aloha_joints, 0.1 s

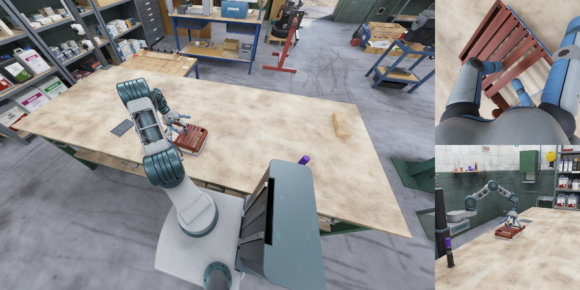R joints 34 15 49 85 38 60 -76, 339 -446 78, -44 4 -90, 89 -7 -44, 35, tips 0 -27 158, 124 0 138, 0 27 158, -124 0 138. Torso joints 577. Base. Head -75 54. Camera -41 92 779, 15 -57 -81, -97 -26 0
[0.592, 0.261, 0.851, 1.482, 0.666, 1.050, -1.320, 0.22, 0.000, -0.027, 0.158, 0.124, 0.000, 0.138, 0.000, 0.027, 0.158, -0.124, 0.000, 0.138, 0.577, 0.000, 0.000, 0.000, -1.310, 0.942]

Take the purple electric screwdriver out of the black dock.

[0.593, 0.258, 0.852, 1.478, 0.669, 1.053, -1.323, 0.22, 0.000, -0.027, 0.158, 0.124, 0.000, 0.138, 0.000, 0.027, 0.157, -0.124, 0.000, 0.138, 0.577, 0.000, 0.000, 0.001, -1.309, 0.942]
